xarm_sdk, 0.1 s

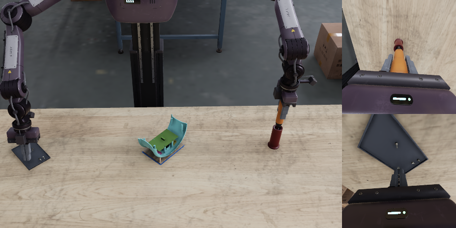R 514 -456 33, 31 -1 -95, -2 100 -2, 2. L 436 540 185, 0 0 -100, 100 1 0, 35. Base. Camera 1564 95 1176, -75 1 -66, 2 100 0
right.set_servo_cartesian([513.7, -455.6, 33.2, -178.8, 18.2, -178.7])
right.set_gripper_position(14)
left.set_servo_cartesian([436.1, 540.3, 184.5, -179.9, 0.2, 90.3])
left.set_gripper_position(267)
base.move(0.0, 0.0, 0.0)

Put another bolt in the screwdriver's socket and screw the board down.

right.set_servo_cartesian([506.3, -428.4, 47.5, -175.2, 20.6, -164.5])
right.set_gripper_position(0)
left.set_servo_cartesian([434.1, 539.9, 227.7, -179.8, 0.2, 90.3])
left.set_gripper_position(0)
base.move(0.0, 0.1, 0.0)
